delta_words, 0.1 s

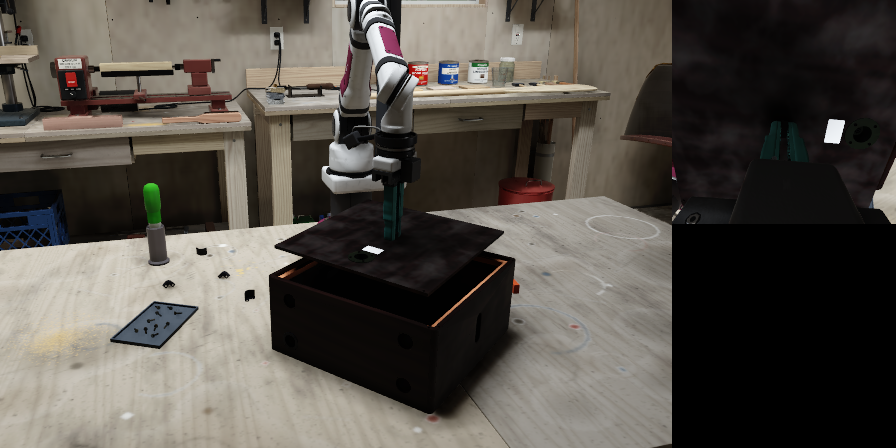R 97 368 975, 0 100 3, -58 2 -81, 7. Camera 553, 0 34 94, 100 0 0

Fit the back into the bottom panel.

R right 1 down 3 near 27 close 7
